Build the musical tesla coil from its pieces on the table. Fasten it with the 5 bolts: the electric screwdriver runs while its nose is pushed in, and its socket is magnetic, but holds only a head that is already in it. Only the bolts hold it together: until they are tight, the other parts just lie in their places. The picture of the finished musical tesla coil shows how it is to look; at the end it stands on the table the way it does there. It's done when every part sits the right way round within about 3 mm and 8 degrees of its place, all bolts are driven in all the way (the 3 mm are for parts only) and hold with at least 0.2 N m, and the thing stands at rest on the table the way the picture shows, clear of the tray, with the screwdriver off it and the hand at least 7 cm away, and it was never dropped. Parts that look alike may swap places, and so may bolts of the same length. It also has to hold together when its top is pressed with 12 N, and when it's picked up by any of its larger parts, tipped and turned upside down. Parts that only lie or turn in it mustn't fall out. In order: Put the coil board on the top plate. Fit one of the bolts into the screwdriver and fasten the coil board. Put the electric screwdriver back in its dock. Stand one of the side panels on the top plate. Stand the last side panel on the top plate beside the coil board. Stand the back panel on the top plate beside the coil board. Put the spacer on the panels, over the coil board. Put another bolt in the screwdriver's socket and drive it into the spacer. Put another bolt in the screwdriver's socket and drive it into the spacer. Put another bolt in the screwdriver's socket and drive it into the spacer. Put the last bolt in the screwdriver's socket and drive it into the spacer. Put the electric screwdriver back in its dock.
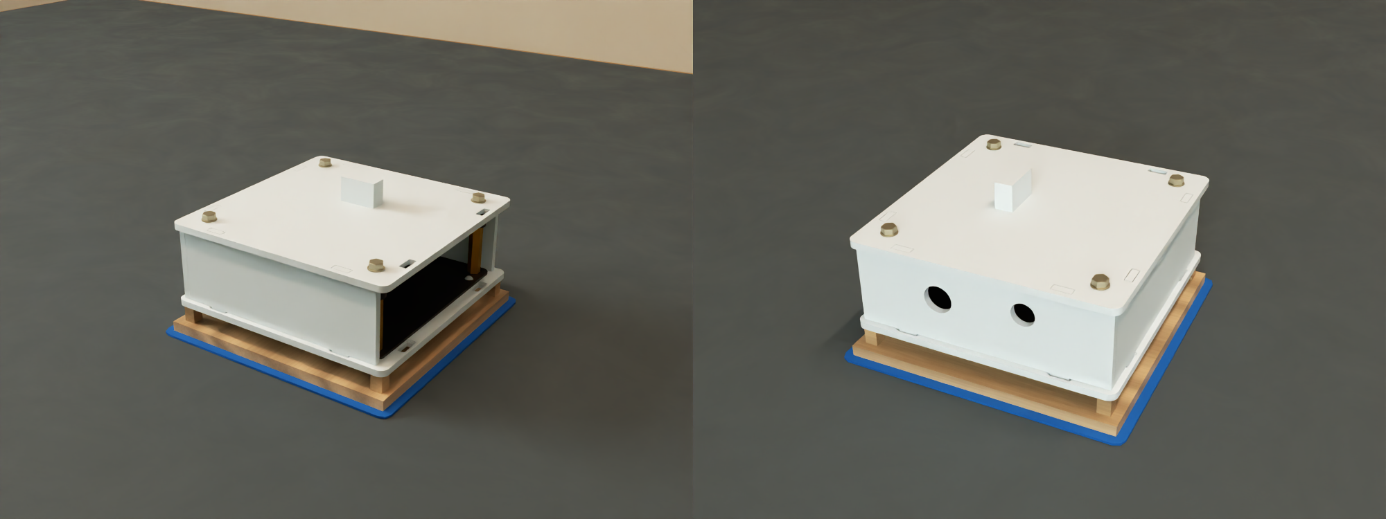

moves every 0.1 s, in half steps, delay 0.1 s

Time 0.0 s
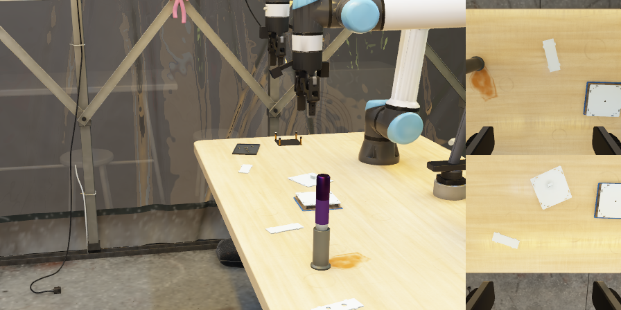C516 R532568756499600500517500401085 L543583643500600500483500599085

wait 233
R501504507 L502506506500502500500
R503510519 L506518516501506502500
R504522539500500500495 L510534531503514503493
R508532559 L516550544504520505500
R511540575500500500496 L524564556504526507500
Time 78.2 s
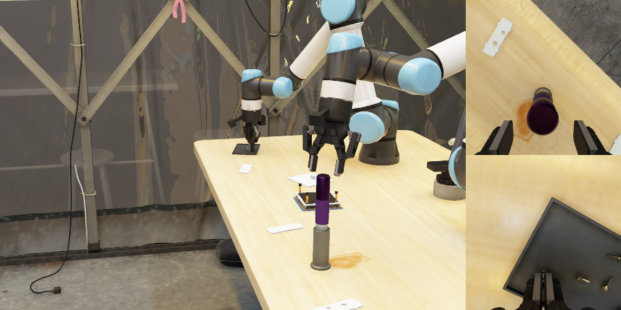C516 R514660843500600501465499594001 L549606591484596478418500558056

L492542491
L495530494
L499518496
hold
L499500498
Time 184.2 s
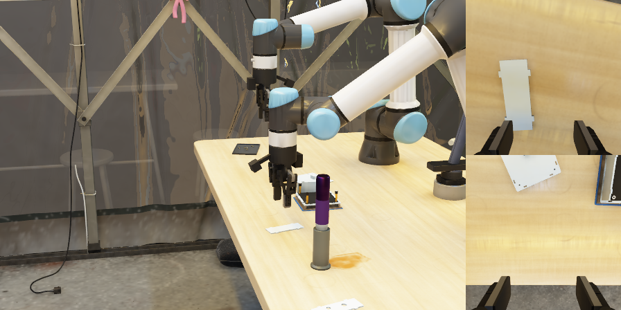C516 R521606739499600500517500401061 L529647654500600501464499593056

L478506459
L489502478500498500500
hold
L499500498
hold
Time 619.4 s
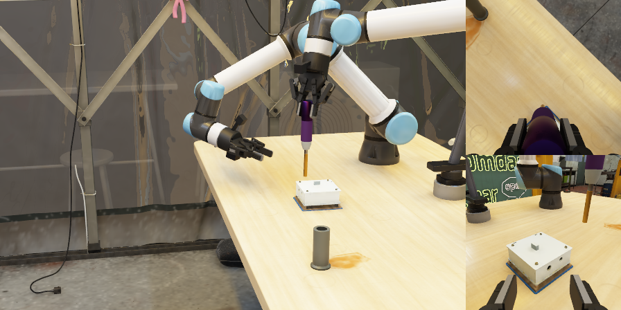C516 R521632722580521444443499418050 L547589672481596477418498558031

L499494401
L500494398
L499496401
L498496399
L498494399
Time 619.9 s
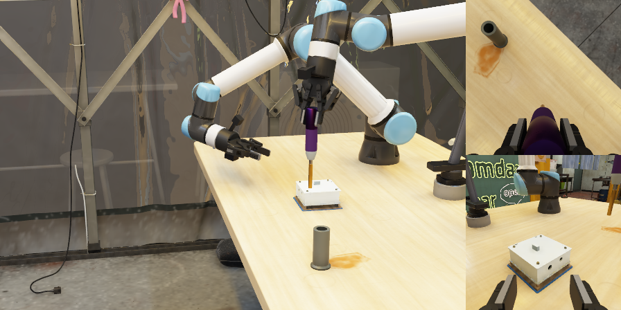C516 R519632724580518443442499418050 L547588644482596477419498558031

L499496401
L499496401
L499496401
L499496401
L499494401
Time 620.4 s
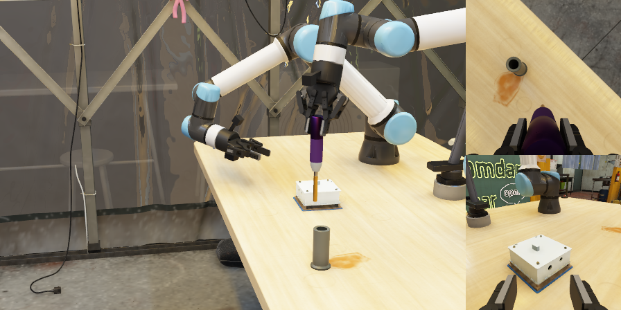C516 R520632724580518443442499418050 L547588616482596477419498558031

L499496401
L500500405
L500504408
L501520436499500498500
L501542470
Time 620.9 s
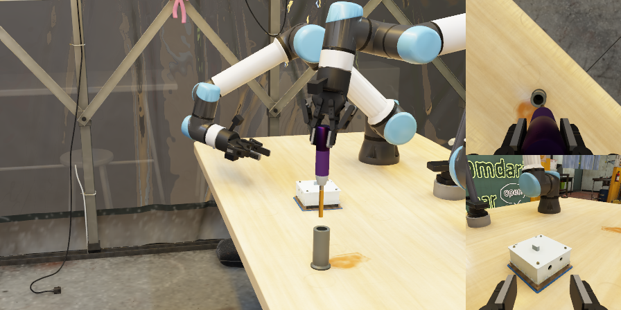C516 R520632724580518443442499418050 L547588590482596477418498558031

L500556494
L500560500
L500560500
L501558502
L500554503
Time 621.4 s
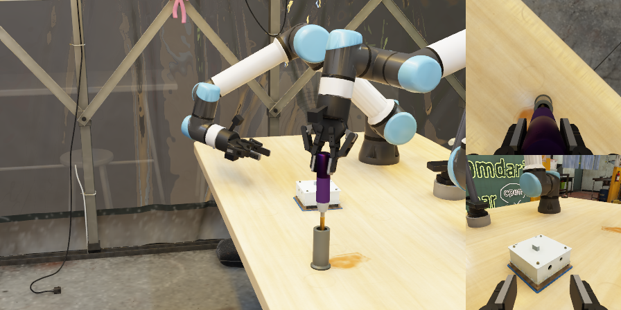C516 R520632724580518443442499418050 L547604588483596477418499558031

L500548500
L500534500
L500520500
L501512502
L501508502
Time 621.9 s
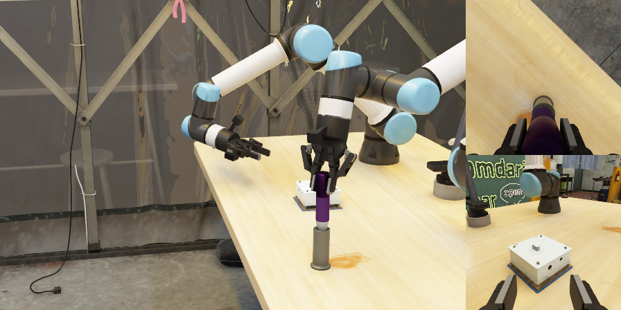C516 R520632724580518443442499418050 L547614588483596477418499558031

L500504500
L500502500
hold
hold
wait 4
L500500500499500498531
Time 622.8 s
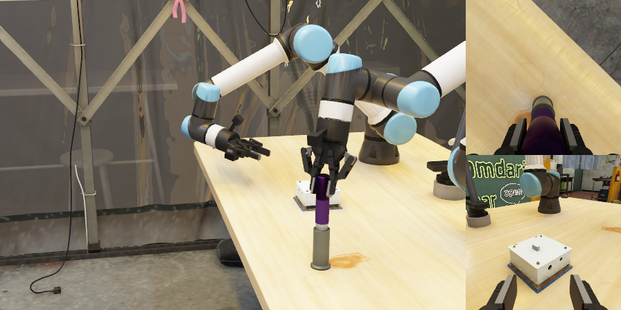C516 R520632724580518443442499418050 L547616588482596477418499558031

hold
hold
L500500500500500500500
hold
hold
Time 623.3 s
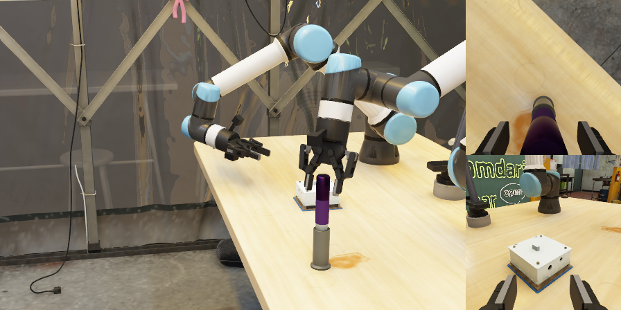C516 R520632724580518443442499418050 L547616588483596476418500558063

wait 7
L501496502
L504482505
L505466509
L508450512
L510440515
L510448512
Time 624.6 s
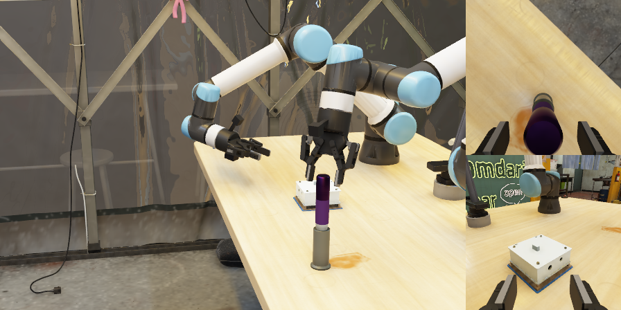C516 R520632724580518443442499418050 L548609590482596476418499558063

L506466508
L503484503
hold
hold
hold
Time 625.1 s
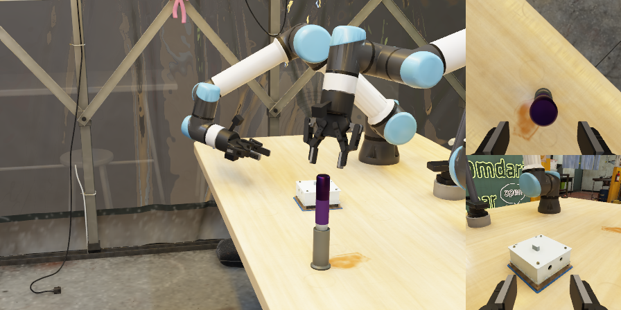C516 R520632724580518443442499418050 L550601592483596476418500558063

hold
hold
hold
hold
hold
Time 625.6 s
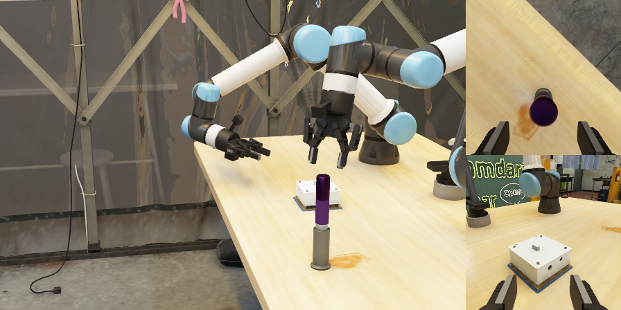C516 R520632724580518443442499418050 L550601592483596476418500558063

hold
hold
hold
hold
hold
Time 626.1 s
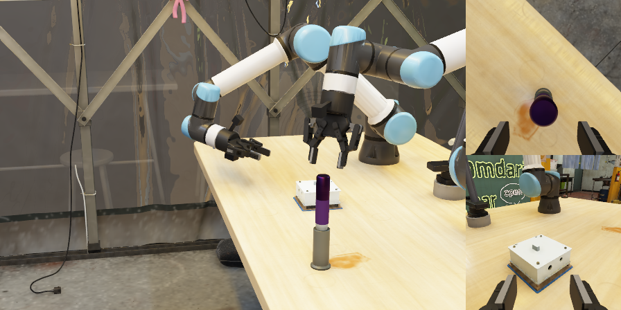C516 R520632724580518443442499418050 L550601592483596476418500558063

done
